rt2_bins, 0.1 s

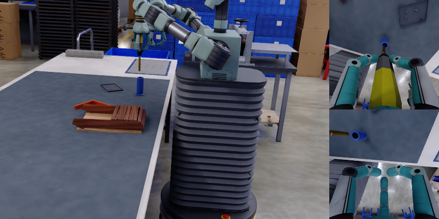R 372 -344 270, 0 0 -100, -42 -91 0, 15, tips 0 -15 133, 13 8 133, -13 8 132. L 444 -206 270, 1 1 -100, 76 -64 0, 27, tips 0 21 145, 18 -12 145, -18 -10 146. Base. Camera 174 1885 652, 5 -94 -33, -100 -7 5

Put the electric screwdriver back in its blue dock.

0 128 128 128 128 128 128 228 128 128 128 128 128 128 128 128 128 128 127 126 128 128 128 234 128 128 128 128 128 128 128 128 128 128 128 128
